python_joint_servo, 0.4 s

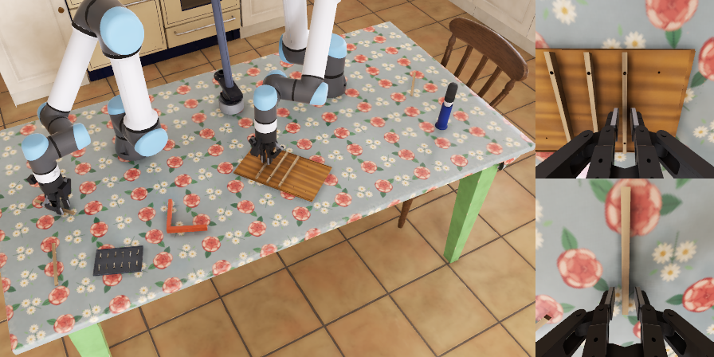R joints -77 1 143 144 90 -121, 264 -724 790, 0 0 -100, -69 73 0, 28. L joints 40 19 117 136 90 -12, 367 -13 802, 0 0 -100, -78 -62 0, 16. Camera 1603 -565 2151, -62 28 -73, 42 91 -1
right.servo_j([-1.352, 0.017, 2.493, 2.507, 1.571, -2.110])
right.gripper.move(0.028)
left.servo_j([0.700, 0.338, 2.035, 2.375, 1.574, -0.202])
left.gripper.move(0.016)

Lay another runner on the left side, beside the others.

right.servo_j([-1.353, 0.029, 2.499, 2.528, 1.569, -2.111])
left.servo_j([0.700, 0.293, 2.012, 2.307, 1.574, -0.202])
